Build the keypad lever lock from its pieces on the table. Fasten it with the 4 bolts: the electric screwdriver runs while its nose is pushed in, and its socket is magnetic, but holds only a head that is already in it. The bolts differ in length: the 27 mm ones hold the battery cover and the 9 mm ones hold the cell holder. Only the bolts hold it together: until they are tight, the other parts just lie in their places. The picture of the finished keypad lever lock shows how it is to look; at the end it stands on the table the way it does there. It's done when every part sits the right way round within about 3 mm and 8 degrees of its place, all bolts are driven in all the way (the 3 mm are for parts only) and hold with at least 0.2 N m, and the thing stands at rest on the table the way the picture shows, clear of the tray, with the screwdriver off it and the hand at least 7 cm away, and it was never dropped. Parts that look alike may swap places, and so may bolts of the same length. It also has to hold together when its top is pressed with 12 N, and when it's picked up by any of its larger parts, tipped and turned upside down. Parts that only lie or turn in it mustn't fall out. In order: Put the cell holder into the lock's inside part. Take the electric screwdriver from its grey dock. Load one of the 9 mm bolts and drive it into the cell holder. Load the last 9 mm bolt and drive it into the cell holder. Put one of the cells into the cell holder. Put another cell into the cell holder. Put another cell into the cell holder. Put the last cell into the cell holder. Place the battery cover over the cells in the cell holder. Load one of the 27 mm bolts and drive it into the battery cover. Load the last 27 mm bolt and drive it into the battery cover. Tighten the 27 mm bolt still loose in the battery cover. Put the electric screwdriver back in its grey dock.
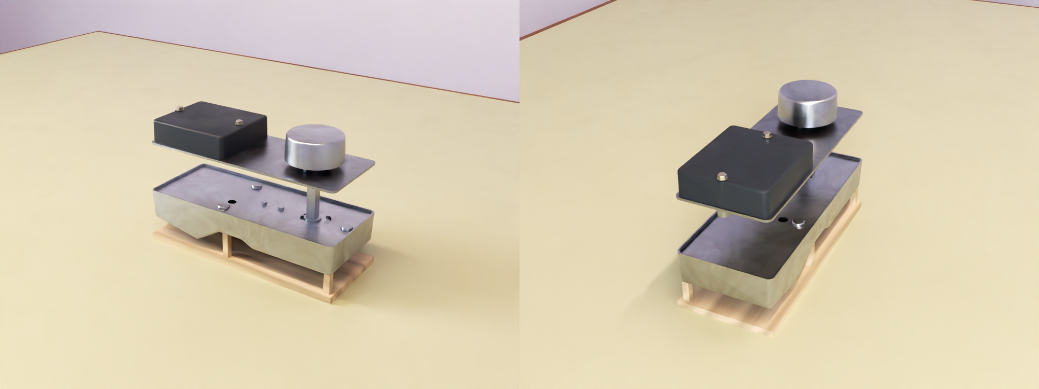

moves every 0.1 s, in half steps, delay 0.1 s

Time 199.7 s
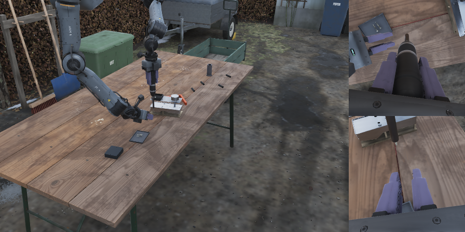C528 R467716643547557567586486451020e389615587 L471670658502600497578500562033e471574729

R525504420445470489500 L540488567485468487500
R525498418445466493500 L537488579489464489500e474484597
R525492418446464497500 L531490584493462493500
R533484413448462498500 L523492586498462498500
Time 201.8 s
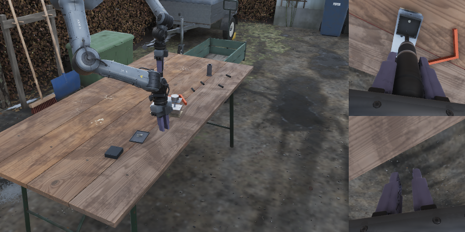C528 R488698582512598487573500569020e413603556 L479670706500600500520500598033e457568768

hold
hold
hold
L500500500
L498508500
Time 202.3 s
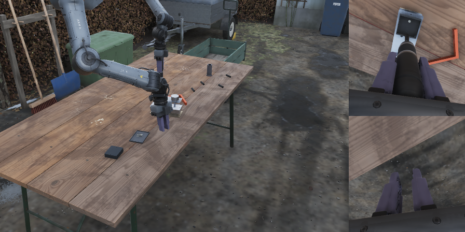C528 R488698582512598488573500569020e412603556 L479670706500600500520500598033e457568768

L496516500
L494518501
L496516500
L498510500
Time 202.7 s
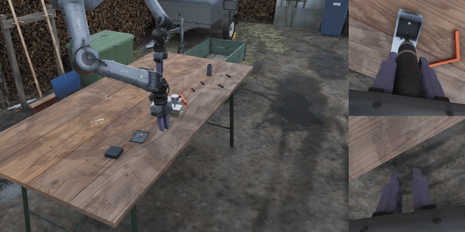C528 R488698582512598488573500569020e412603556 L478674706500600500520500598033e456569768

L500504500
L500502500
L500502502
hold
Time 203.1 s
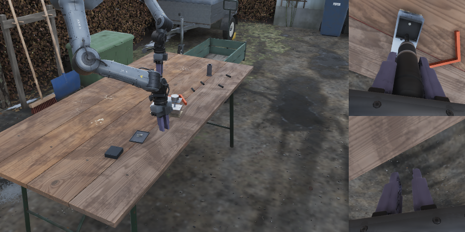C528 R488698582512598488573500569020e412603556 L478676706500600500520500598033e456570767

L500500502
L500502500
L500502500
L500500500
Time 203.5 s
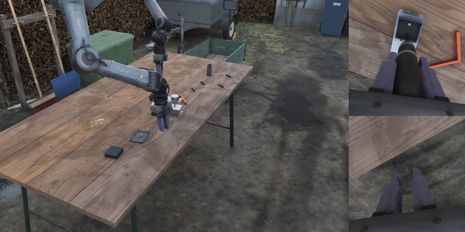C528 R488698582512598488573500569020e412603556 L478677706500600500520500598033e456570767

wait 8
L500500502
hold
L500502500
L500502500
